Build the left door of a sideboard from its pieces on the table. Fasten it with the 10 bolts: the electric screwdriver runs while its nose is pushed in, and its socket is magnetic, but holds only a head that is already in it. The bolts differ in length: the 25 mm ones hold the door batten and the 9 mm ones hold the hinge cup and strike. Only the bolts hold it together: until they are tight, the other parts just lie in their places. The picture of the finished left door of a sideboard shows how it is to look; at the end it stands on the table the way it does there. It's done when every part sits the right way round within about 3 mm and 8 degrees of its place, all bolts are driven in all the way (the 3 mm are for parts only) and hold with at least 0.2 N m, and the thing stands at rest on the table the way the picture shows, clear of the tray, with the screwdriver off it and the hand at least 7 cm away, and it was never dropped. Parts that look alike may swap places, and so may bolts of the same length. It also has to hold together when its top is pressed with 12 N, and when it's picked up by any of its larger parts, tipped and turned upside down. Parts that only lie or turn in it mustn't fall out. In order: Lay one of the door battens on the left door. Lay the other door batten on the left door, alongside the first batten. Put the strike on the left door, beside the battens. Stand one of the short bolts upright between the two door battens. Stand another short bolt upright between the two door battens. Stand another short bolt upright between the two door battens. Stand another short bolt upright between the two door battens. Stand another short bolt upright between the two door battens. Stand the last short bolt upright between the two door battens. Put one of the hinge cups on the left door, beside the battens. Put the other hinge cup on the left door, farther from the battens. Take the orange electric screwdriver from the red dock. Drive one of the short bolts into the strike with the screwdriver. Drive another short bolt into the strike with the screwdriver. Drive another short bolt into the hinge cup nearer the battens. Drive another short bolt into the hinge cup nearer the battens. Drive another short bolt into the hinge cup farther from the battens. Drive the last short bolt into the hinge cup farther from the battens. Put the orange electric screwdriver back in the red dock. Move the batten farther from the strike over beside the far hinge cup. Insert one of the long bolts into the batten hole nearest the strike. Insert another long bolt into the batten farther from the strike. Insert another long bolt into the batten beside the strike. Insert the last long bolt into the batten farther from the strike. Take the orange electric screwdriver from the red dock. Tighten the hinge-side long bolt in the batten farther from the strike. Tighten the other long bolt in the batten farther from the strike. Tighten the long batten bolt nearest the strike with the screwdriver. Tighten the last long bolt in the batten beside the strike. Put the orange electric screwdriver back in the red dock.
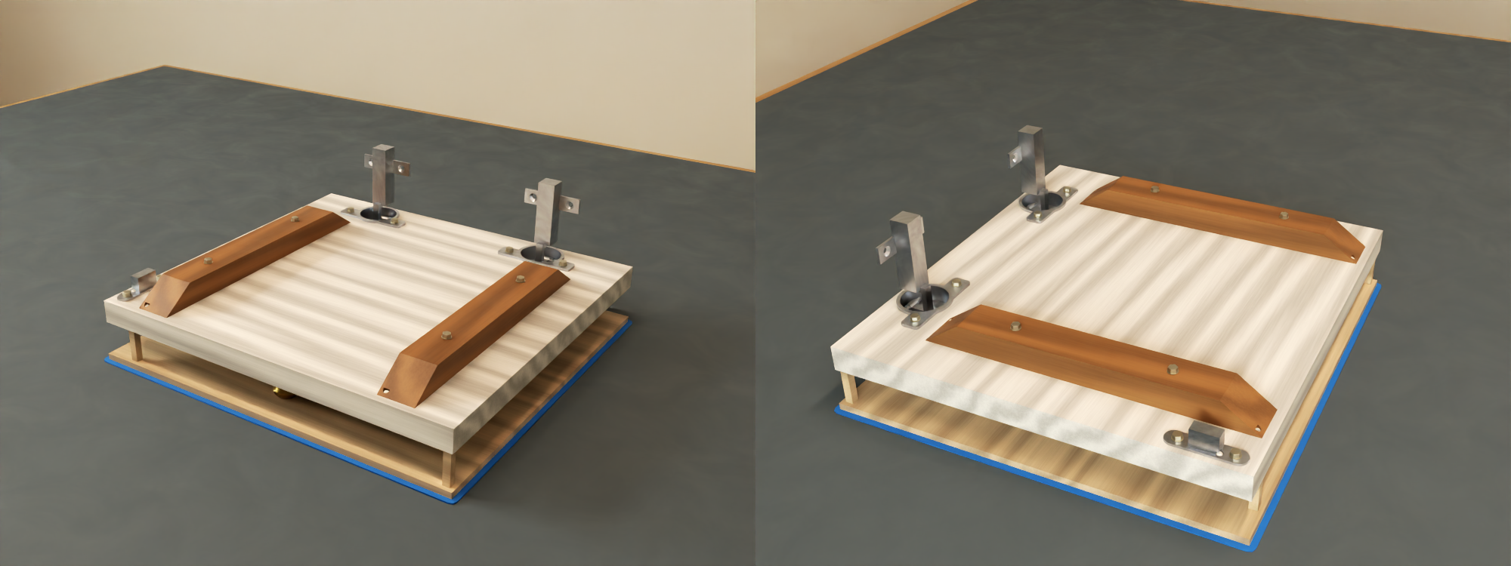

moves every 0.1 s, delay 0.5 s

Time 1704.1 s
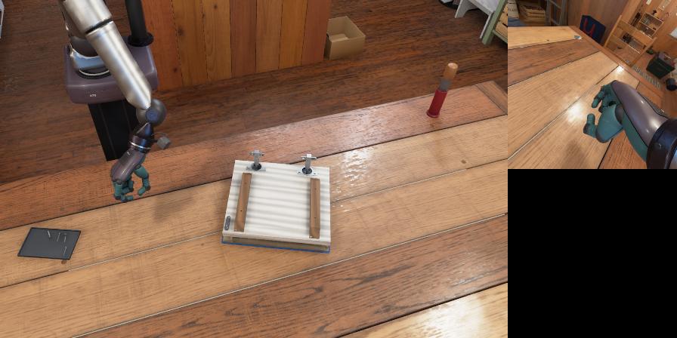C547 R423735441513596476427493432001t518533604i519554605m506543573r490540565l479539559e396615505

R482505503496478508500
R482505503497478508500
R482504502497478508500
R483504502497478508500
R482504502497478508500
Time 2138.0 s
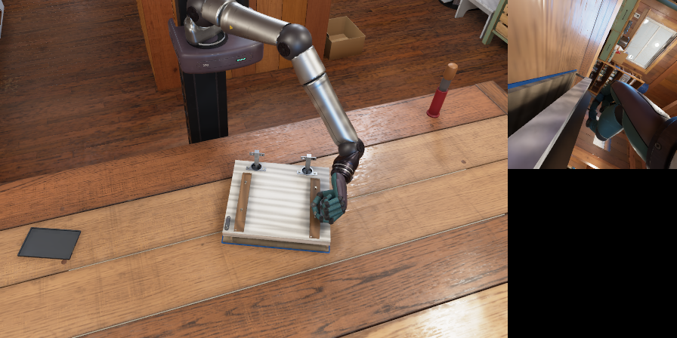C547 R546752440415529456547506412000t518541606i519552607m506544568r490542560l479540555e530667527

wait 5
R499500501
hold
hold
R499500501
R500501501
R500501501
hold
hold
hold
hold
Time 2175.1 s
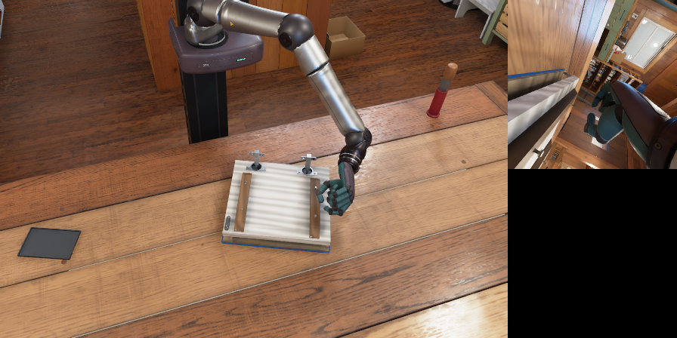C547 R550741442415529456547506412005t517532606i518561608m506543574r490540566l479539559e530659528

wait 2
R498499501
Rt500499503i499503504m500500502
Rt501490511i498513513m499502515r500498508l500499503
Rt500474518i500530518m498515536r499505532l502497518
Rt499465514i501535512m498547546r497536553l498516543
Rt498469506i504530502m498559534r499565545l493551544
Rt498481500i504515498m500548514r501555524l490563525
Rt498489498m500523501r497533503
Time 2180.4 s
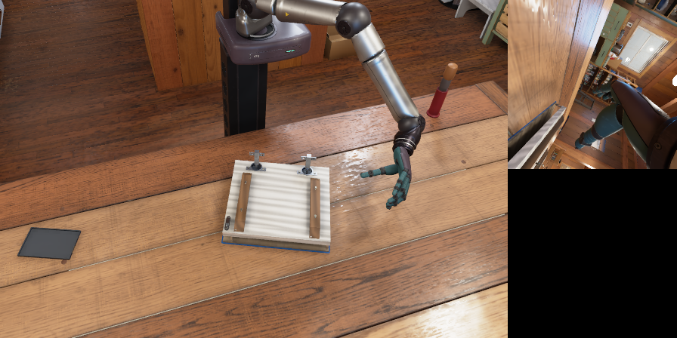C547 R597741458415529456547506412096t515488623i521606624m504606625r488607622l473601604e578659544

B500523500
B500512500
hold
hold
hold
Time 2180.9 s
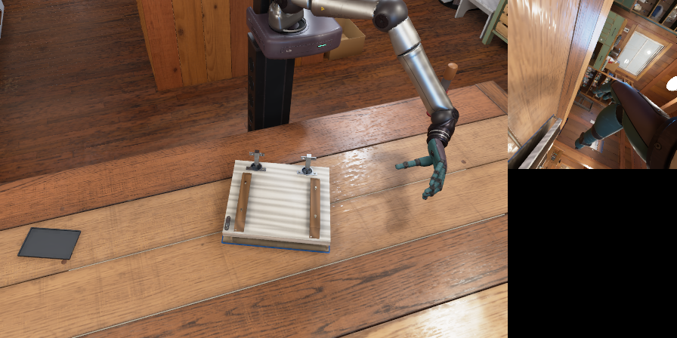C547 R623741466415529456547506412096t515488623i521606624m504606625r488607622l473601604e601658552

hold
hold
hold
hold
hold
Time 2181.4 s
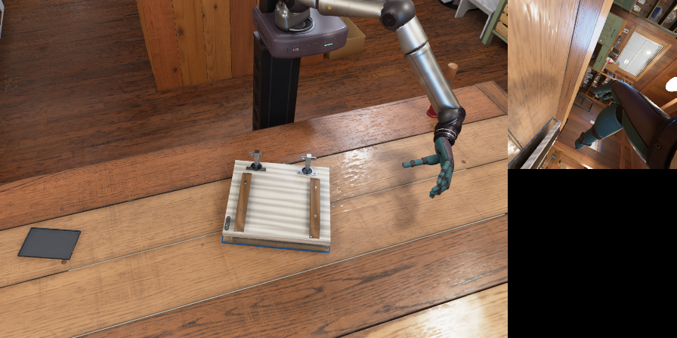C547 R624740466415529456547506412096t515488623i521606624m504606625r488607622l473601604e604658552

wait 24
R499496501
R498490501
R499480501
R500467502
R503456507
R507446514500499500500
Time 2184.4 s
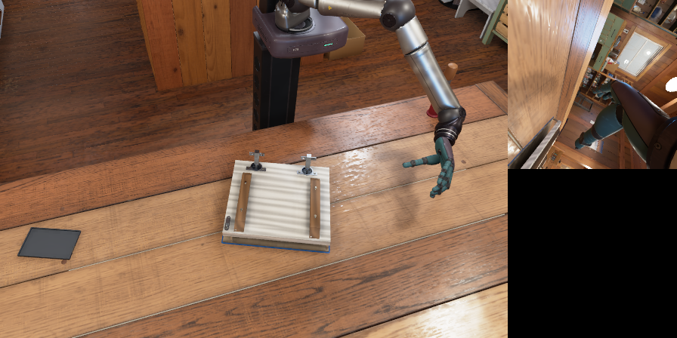C547 R624740467415529456547506412096t515488623i521606624m504606625r488607622l473601604e604658552

R511443524500497501500
R514445534501495501500
R517452542501494502500
R520458547501494502500
R523465551501493503500
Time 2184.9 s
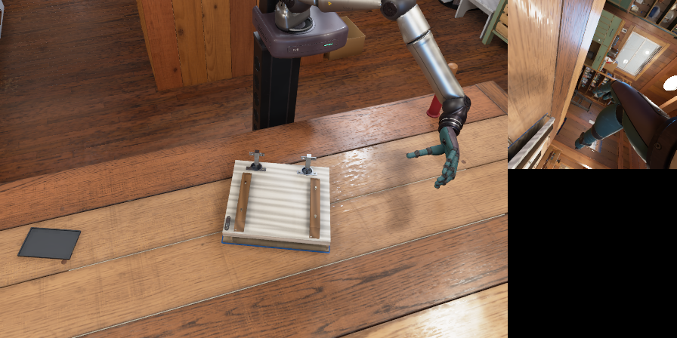C547 R625726468415529456548506412096t515488623i521606624m504606625r488607622l473601604e603646555

R525470555501493503500e502474532
R525475558500492503500
R526479561500492503500
R526484562500492503500
R526488562501492503500
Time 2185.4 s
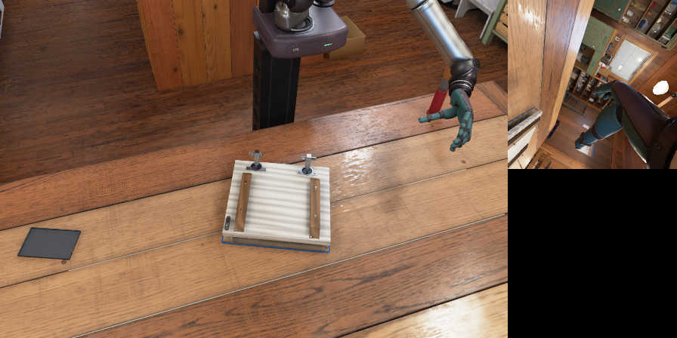C547 R635705488419527447556508418096t515488623i521606624m504606625r488607622l473601604e600627565

R526491562501492503500
R524495564501492503500
R524498565500492503500
R525501565500491503500
R526503564500491503500
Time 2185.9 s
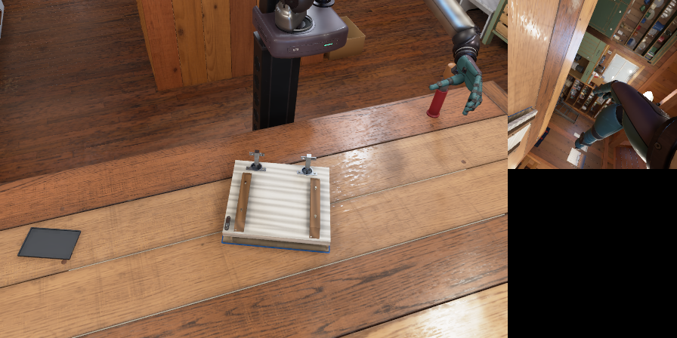C547 R646697514426524438566511426096t515488623i521606624m504606625r488607622l473601604e601619579

R526504563500491503500
R526506562499492503500e516513531
R526510562499492503500
R526513562499491503500
R524517561499491503500
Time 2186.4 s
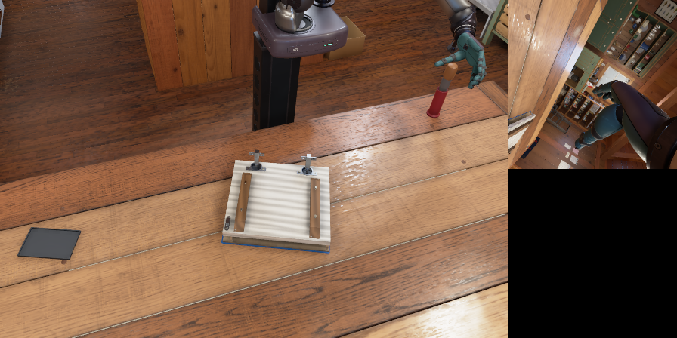C547 R658697542434521428575515435096t515488623i521606624m504606625r488607622l473601604e605619590

R523521559499491503500
R521525557499491503500
R521531553499491503500
R519538548499491503500
R515545539499492502500
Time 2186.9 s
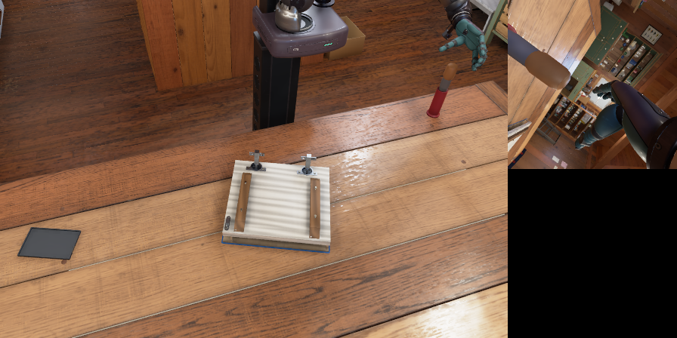C547 R669701565442518421581517444096t515488623i521606624m504606625r488607622l473601604e612626603

R508549525499494501500
R501546510500496501500
R496536497
R494524490500499500500
R492512486
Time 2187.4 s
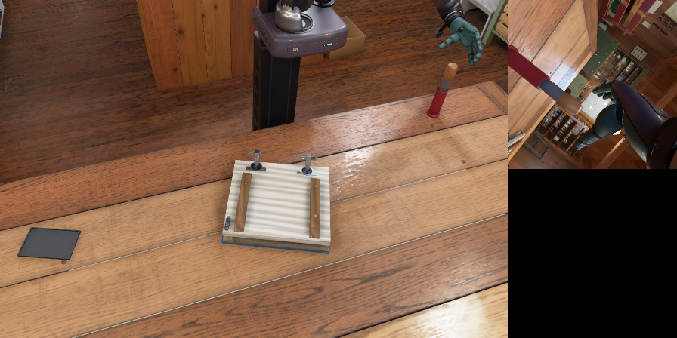C547 R678716588452514414587520455096t515488623i521606624m504606625r488607622l473601604e619641616

R491505485
R491502485
R491502485e499495495
R491502486
R492502488
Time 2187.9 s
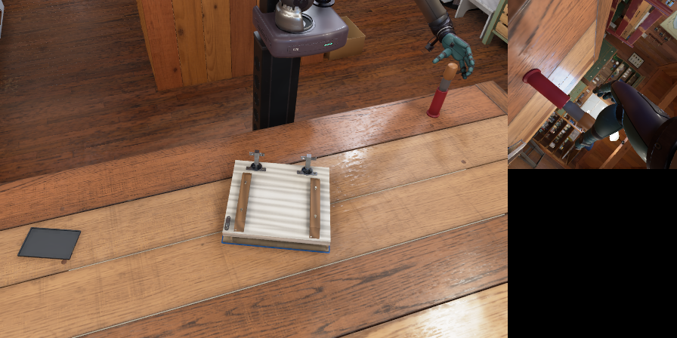C547 R677731587455513412588521458096t515488623i521606624m504606625r488607622l473601604e622651617

R494501492
hold
hold
hold
hold
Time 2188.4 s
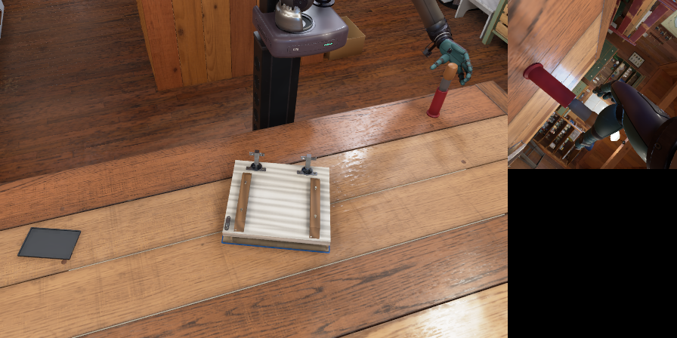C547 R674732582455513412588521458096t515488623i521606624m504606625r488607622l473601604e622648614

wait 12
R498499499
R494500493
R489502485
R484503476
R482504471
R482504471
R485503474
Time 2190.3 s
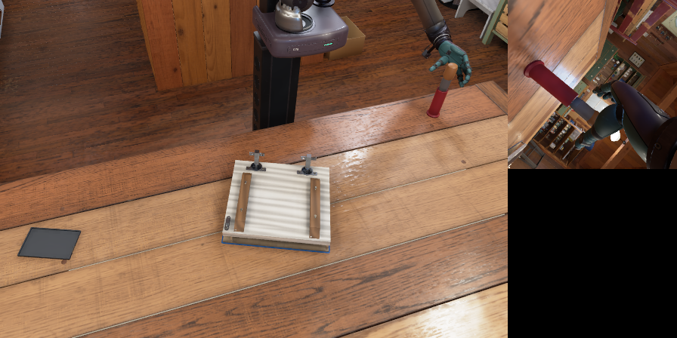C547 R673732579455513412588521458096t515488623i521606624m504606625r488607622l473601604e622647613

R488502479
R490502483
R493501489
hold
hold
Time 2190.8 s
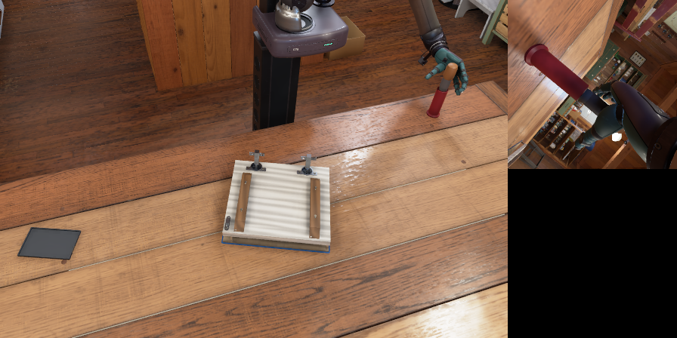C547 R667734569455513412588521458096t515488623i521606624m504606625r488607622l473601604e621644607

hold
hold
hold
hold
hold
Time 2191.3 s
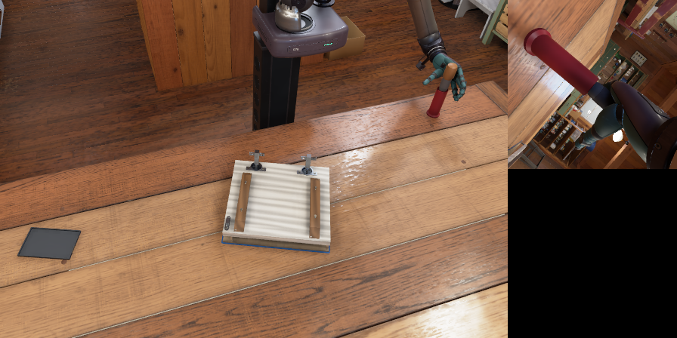C547 R665734564455513412588521458096t515488623i521606624m504606625r488607622l473601604e620643605

hold
Rt501504501i500491503m500498500
Rt507519504i500460499m500481498r500488502l499500500
Rt514544500i499436475m501443478r500454493l502476506
Rt516563486i499446444m501437450r502433465l505444493
Rt511552481i499476444m501458447r502446441l506437463
Rt505534481m500488464r502476449l504463446
Rt502516487i500503488m500500484l501490461
Rt500508493i500504490m500501487r500501485l499503481
Rt501507493i500505490m500502487r500502484l499504479
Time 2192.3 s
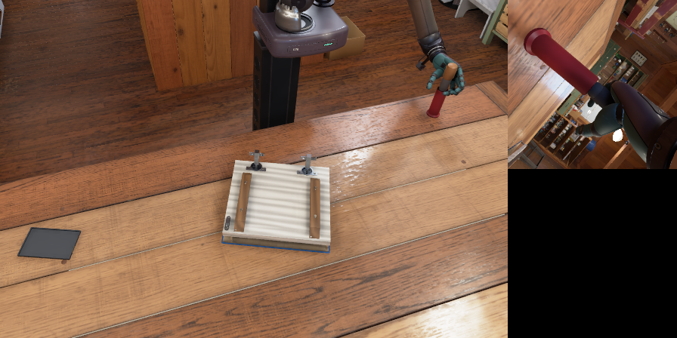C547 R665734564455513412588521458000t531540620i520538586m505543591r489547602l474559606e620643605

Rt498507494i501505489m500503486r500503483l499505477
Rt501503499i501506489m500503486r500504481l499507476
Rt501502499i501507488m500504485r500505480l499508475
R500496504m500504484r500506479l499508477
R501491504t500503498i500508488m500505484r500506478l499508474
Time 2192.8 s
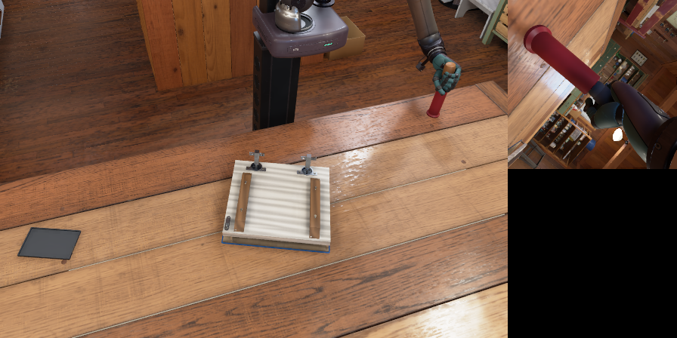C547 R664734563454512412588521457000t534561604i520538572m505538574r490535575l478534574e620643604

R500481504i500508487m500506484
R500470503m499507484r499506477
R500458502i500507487m499507483r499506477l499510474
R501449501r499509477l500508474
R501445501m499507482r499509474l500508475
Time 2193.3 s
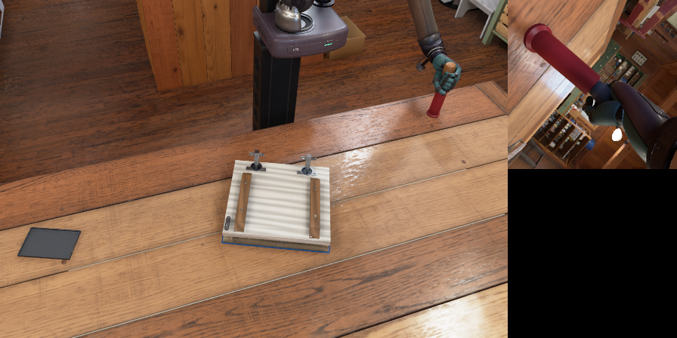C547 R664733563454512412588521457000t535562604i520537571m506538573r491534574l479533573e620643605

R501446502m499507481r499509476l500508473
R501452502i500508487m499507482r499509474l500508474
R500461502m499507482l500508473e484475502
R500473502m499507481r499509473
R500484501r499510474l499508472
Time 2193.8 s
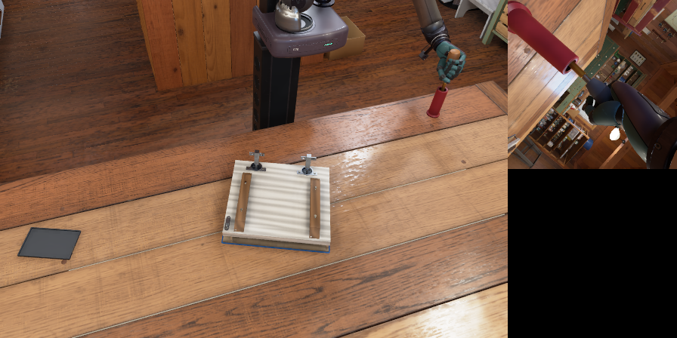C547 R664715564455511411588522458000t535562604i520537570m506537572r491532573l479531572e614630604

Rm498507481l499509473
R499497500
R499498500501500499500m498508480r498511474
hold
hold
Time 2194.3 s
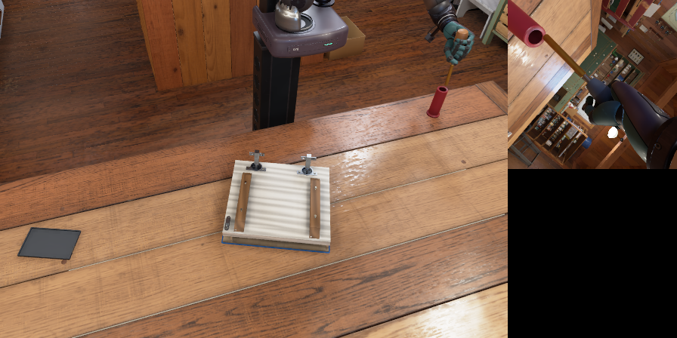C547 R664703564455512412588521458000t535562604i520536569m506536572r491531572l479530572e608620604

Ri499509488
hold
Rm497508480
hold
hold
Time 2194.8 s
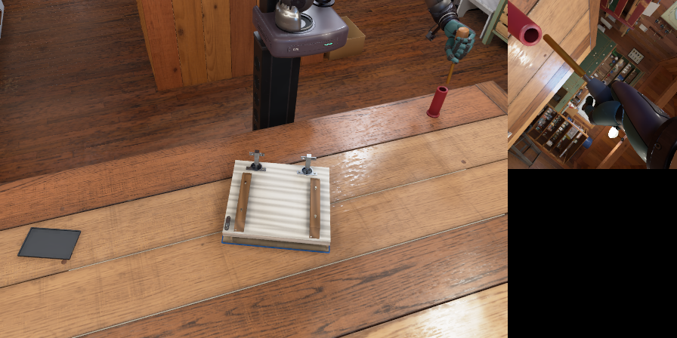C547 R665702564455513412588521458000t535562604i520536569m506536572r491530572l479529572e608620603

hold
Rm498508479
hold
hold
hold
hold
Rm497508479
hold
hold
hold
hold
hold
Rl499509474
Ri500509489
Rl498509474
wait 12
Rl499509474
hold
hold
Rr499511474
hold
hold
hold
hold
hold
hold
Rm498508479
hold
hold
Rl498509474
Rr498511474
hold
hold
hold
hold
hold
R498497501
R498490500l499509474
R494482497i500509490
R484476487
R473476477501500500500
R462481467
R455487461
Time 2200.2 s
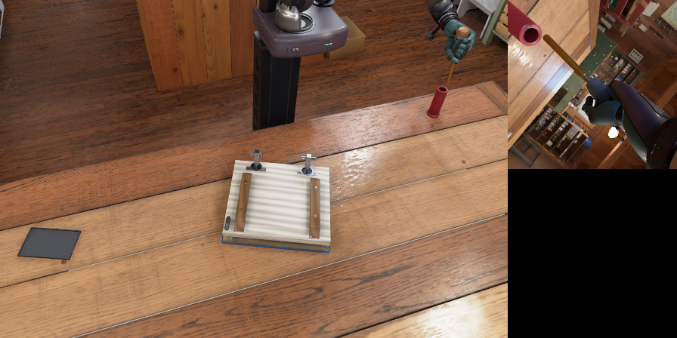C547 R664701564455513412588521458000t535562604i520536569m506535572r491530572l479529572e607619603

R451493459501501501500
R449497459
R449499458
R449500458500500501500
R449500458m497508479
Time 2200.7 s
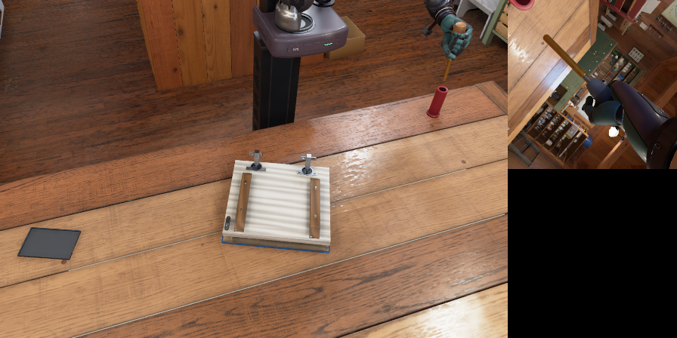C547 R651693551455513412588521458000t535562604i520536570m506535572r491530572l479529572e598609599

R449500458
R449501458r499511474l498509474
R448502458501500501500
R448503458
R447504459i500509489
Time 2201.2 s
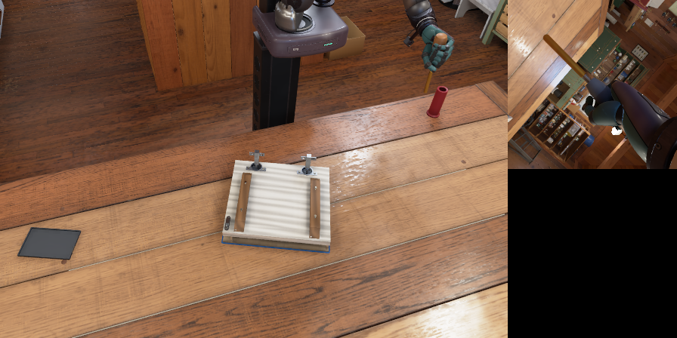C547 R632693534455512412588523458000t535562604i520536570m506535572r491530572l479529572e587601592

R448503459500500500500
R449503459
R450502459500500501500
R450502459
R450502459501500501500l499509474
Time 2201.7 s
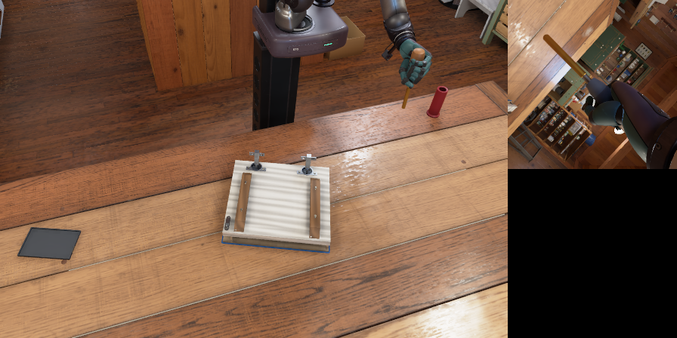C547 R611694515454511412587524458000t535562604i520536570m505535572r491530572l479529572e578597586

R450502459
R450503459
R450504459500500501500
R451505458
R451507458
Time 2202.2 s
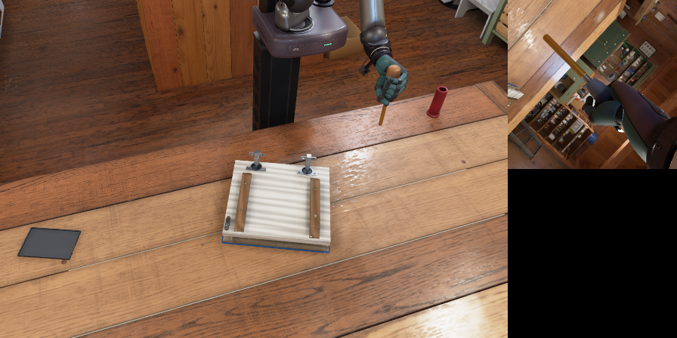C547 R587696495454510412587526458000t535562604i520536570m505535572r491530572l479529571e572597578

R450508459501500500500
R449509459
R450509460501500501500
R451512461
R457516465
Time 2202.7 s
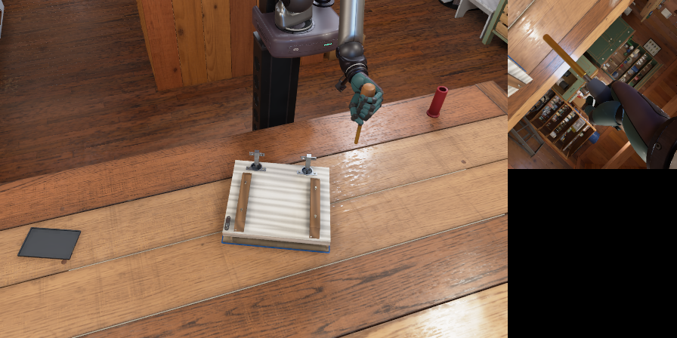C547 R567699476454509412586527457000t535562604i520536570m505535571r491530572l479529571e567600566

R464520471
R476522480
R486522489r498511474
R494519496
R497515500500500500500i501509489m498508479l499510474
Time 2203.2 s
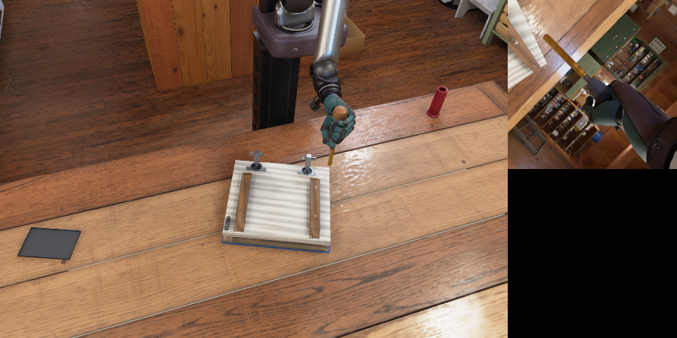C547 R548704460453509412586528457000t535562604i520536570m505535571r491530572l479529571e559608552

hold
R499503501
hold
Rr498512474
hold
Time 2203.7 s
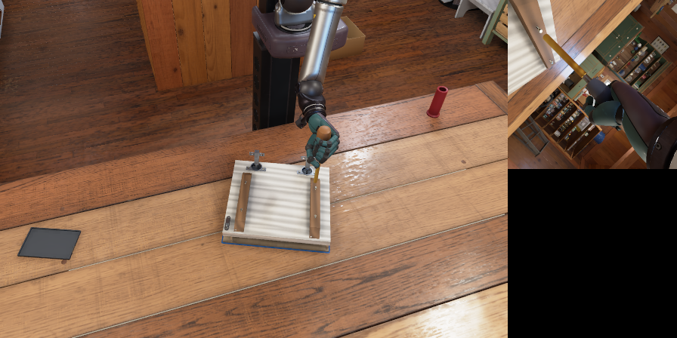C547 R542713454453509412586528457000t535562604i520536570m505535571r491530572l479529571e557616543

Ri500509489
hold
hold
hold
hold
hold
hold
hold
hold
hold
Rr499512474
hold
hold
Rm497508479
hold
hold
Rr498512474
hold
hold
hold
hold
hold
Rl498510474
hold
hold
hold
hold
Rl499510474
hold
hold
hold
hold
hold
hold
hold
hold
hold
hold
Rm498508479
hold
hold
hold
hold
hold
hold
hold
hold
hold
hold
hold
hold
hold
Rm497508479
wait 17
Rl499510473
hold
hold
hold
hold
hold
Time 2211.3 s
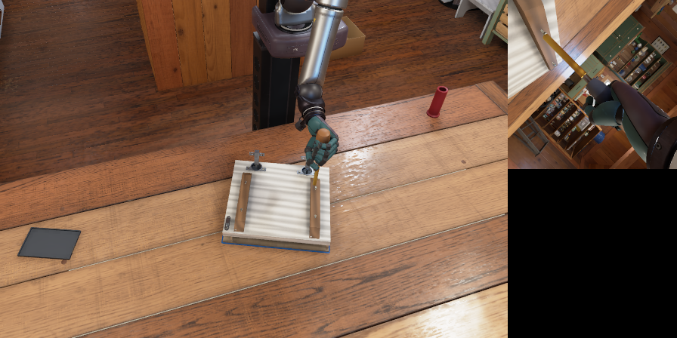C547 R542714454453509412586528457000t535562604i520536569m505535571r491529572l479528571e558617542

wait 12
Ri501509490
hold
hold
hold
hold
Ri500509490
hold
hold
Rm498509480
hold
hold
hold
hold
hold
hold
hold
Rr499512474
Rl498510474
hold
hold
Rr498512474
hold
Rm497509480
R500499500
R501500498l499511474
R502502497
R503502497
hold
hold
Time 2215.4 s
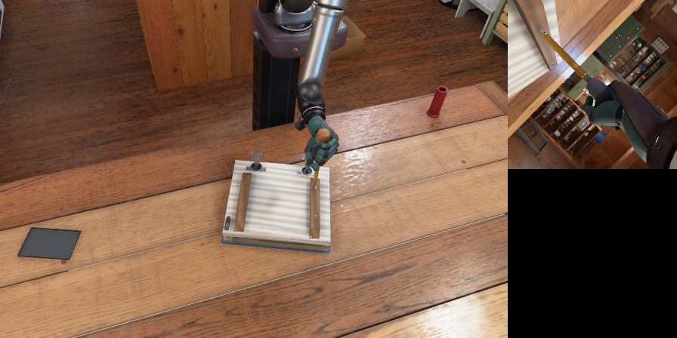C547 R542714454453509412586528457000t535562604i520536569m505535571r491529572l479528571e558617542

R500499501
hold
hold
hold
hold
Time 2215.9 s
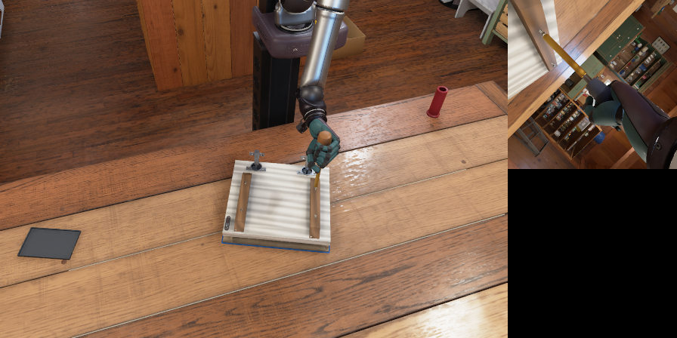C547 R543715453453509412586528457000t535562604i520536569m505535571r491529572l479528571e558618541

hold
hold
Rl498510474
hold
hold
hold
hold
hold
hold
hold
Rl499511474
hold
hold
hold
Ri500510490
hold
hold
hold
hold
hold
hold
Rr498512474
hold
hold
hold
hold
hold
Rl498510474
hold
hold
hold
hold
Ri500509489
hold
Rl499511474
hold
hold
hold
hold
Ri501509490
hold
hold
hold
hold
Rm498509481
hold
hold
hold
hold
hold
hold
hold
hold
Ri500509490r499512474
hold
hold
Rl498510474
hold
Rr498512474
hold
hold
hold
hold
Rl499511474
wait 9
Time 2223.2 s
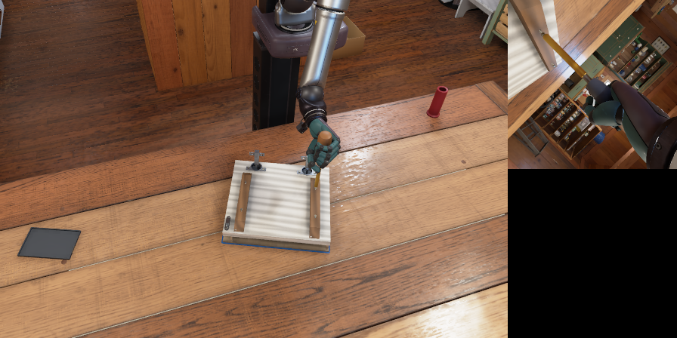C547 R543715453453509412586528457000t535562604i520536569m506535571r491529572l479528571e558618541

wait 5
R499500501
Rl498510474
R499500500
R499500500
R499501501
R499502501500499500500m497509481
R499503501
R499503501499500500500
R499505501
R499505501l499511474
hold
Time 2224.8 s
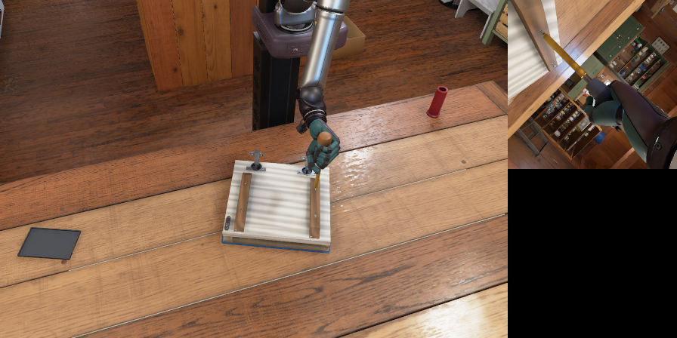C547 R543716453453509412586528457000t535562604i520536569m505535571r491529572l479528571e558619541

R499503501
hold
R499503501
R499503501
hold
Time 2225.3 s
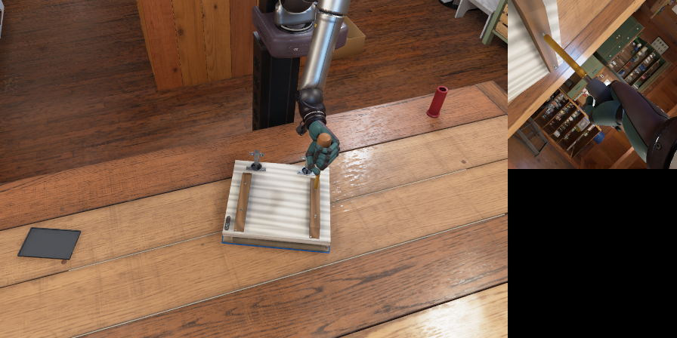C547 R542717453454509412586528457000t535562604i520536569m505535571r491529572l479528571e558620540

hold
hold
hold
R499503501
Rm498509481
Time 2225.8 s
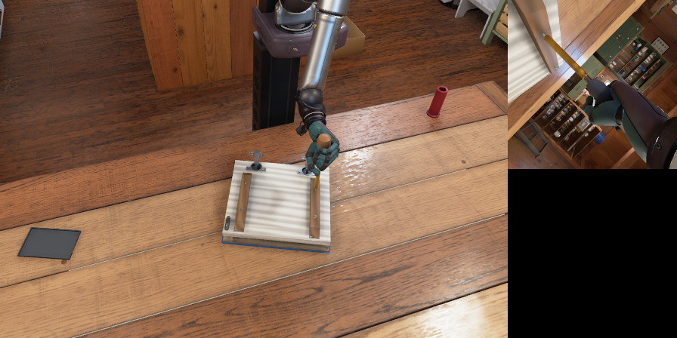C547 R542717452454509412586528458000t535562604i520536569m505535571r491529572l479528571e558621540

hold
hold
R499503502
R500503502
hold
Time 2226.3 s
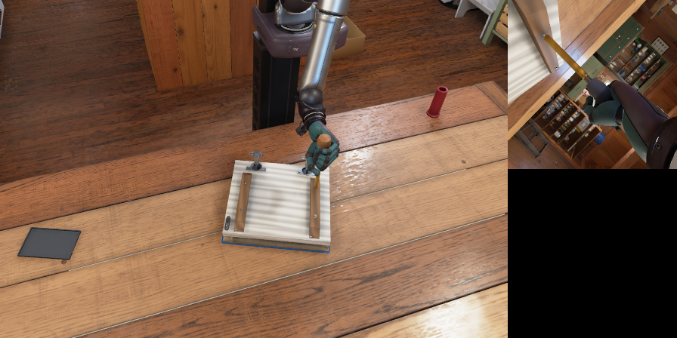C547 R542718452454509412586528458000t535562604i520536569m505535571r491529572l479528571e558621540

hold
hold
R499503502e498505496
hold
hold
